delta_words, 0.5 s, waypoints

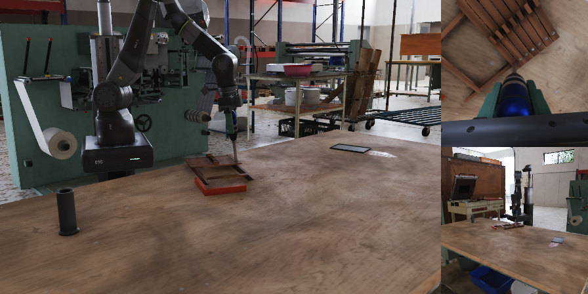R 40 268 1430, 12 99 3, 31 -7 95, 36. Base. Camera 420, 0 23 97, 100 1 0

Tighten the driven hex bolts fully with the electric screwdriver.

R left 32 near 8 tipaway 4 tipright 15 close 10 B500500500
